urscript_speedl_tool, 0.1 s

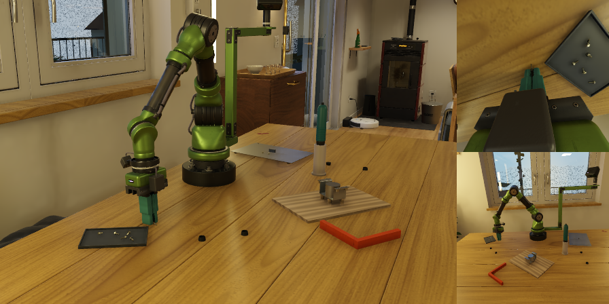R -191 470 1128, 5 100 -4, -60 0 -80, 6. Camera 1244, 0 26 97, 100 -1 0

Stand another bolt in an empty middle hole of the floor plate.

speedl(in_tool([0.000, 0.000, 0.000, 0.00, 0.00, 0.00]), a=5)
rq_move(255)
